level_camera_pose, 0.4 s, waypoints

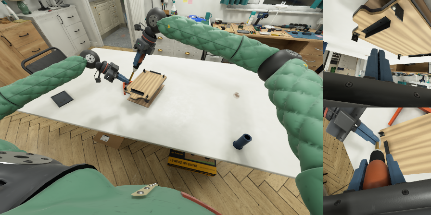R -126 318 584, -51 86 -5, 41 29 87, 34. L -206 433 575, 72 69 8, -10 -1 99, 1. Camera 604, 0 76 65, 100 0 0
R469579396449586495541529587034 L448608394572569508490499599001

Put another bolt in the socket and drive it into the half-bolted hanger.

R469579396449586495541529587000 L448608394572569508490499599016
